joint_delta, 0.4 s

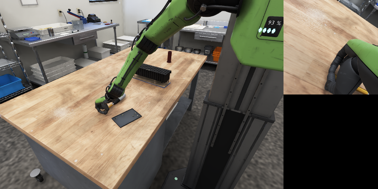R joints -41 48 60 -29 123, 74 -656 0, 7 -4 -100, -5 -100 4, 0, tips 18 39 106, 19 51 108, 7 45 64, -10 42 57. Torso joints 834. Base. Camera 582 -71 606, -72 -43 -54, -51 86 0

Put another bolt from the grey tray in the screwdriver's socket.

R505501501498502500t500504498i501497499m500500501r500499501 B500500500
